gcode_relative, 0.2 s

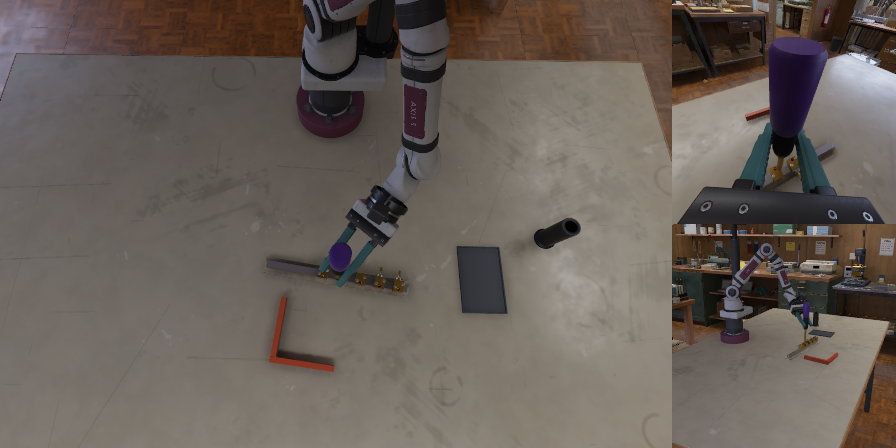R 451 12 151, 66 -55 -51, -64 -77 0, 29. Camera 559 9 781, -30 1 -95, -1 100 1

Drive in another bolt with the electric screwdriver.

G91 G1 X0.5 Y-0.4 Z-0.9 A0.0 B0.0 C0.0 S0.0
